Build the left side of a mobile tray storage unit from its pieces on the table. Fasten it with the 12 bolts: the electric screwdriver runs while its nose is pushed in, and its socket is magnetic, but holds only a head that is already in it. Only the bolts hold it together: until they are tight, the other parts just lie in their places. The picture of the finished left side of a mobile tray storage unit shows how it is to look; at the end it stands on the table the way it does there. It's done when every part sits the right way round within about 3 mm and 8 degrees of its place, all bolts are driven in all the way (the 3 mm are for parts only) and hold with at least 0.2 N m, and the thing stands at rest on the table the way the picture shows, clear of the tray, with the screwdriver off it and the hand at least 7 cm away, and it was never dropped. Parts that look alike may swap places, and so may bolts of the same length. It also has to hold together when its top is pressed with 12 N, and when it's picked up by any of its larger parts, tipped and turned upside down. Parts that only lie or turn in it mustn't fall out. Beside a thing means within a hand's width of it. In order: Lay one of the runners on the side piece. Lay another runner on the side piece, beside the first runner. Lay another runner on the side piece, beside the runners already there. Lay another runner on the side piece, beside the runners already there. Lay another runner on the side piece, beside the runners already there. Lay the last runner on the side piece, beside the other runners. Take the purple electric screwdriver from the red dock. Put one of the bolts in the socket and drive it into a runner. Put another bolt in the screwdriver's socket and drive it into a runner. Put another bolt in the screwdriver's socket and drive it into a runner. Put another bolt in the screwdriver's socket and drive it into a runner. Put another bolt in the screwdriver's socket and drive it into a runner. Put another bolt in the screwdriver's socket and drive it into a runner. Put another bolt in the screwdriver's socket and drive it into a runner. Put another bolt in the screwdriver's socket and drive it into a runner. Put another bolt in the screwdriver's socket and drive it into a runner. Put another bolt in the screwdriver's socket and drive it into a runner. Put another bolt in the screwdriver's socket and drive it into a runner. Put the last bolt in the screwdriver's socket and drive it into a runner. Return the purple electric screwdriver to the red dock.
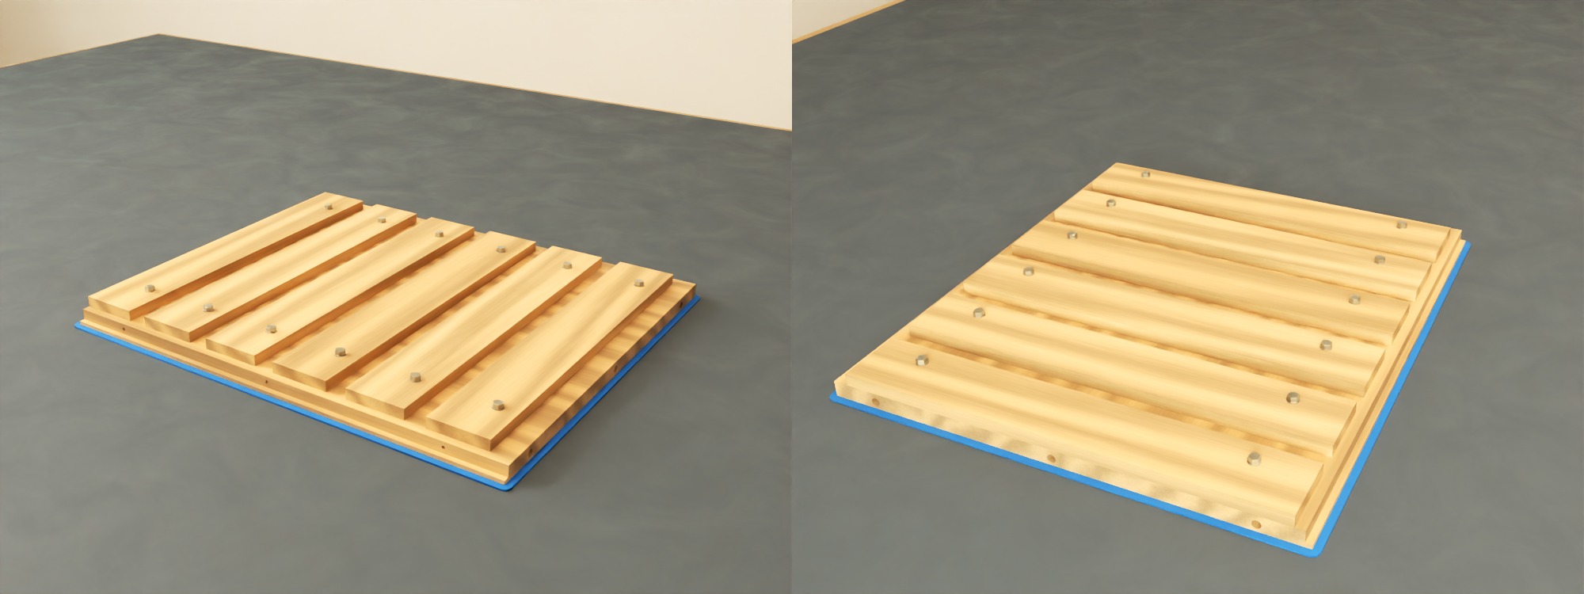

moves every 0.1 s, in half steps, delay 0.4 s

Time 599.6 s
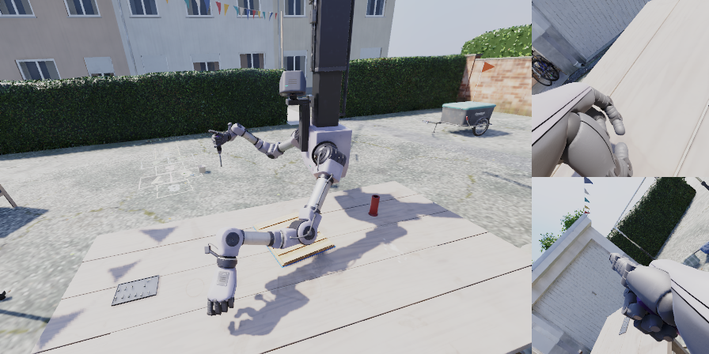C524 R418598612526499404404496474000t565596580i521536568m505532563r489531562l472543572e503639669 L444673384500600500524500597001t516465609i522441610m505457574r489460566l473462559e517651445

B547514451
B555515444
B555515444
B547514452
B535511463
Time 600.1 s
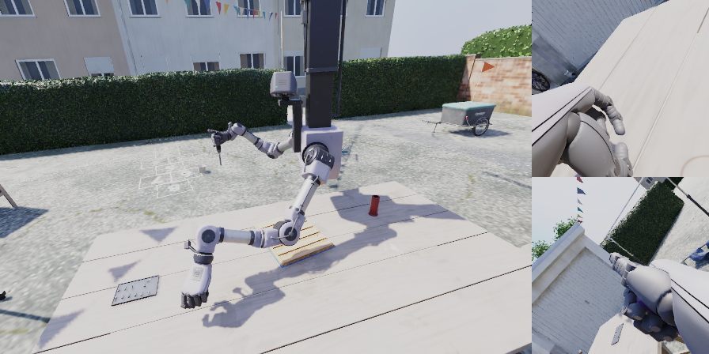C524 R414599620518498402402497482000t565596580i521536568m505532563r489531562l472543572e501639670 L420674391500600500532500595001t516465609i522441610m505457574r489460566l473462559e495651445

B521506478
hold
L508504500
hold
hold
